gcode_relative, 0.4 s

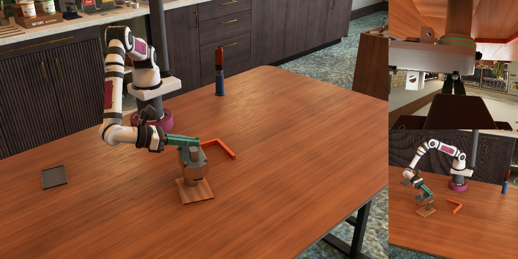R 421 -101 151, 39 87 -31, -91 40 0, 4. Camera 1208 -676 737, -70 52 -49, 61 79 -5

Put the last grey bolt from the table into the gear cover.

G91 G1 X0.0 Y0.0 Z0.0 A0.0 B0.0 C0.0 S18.7
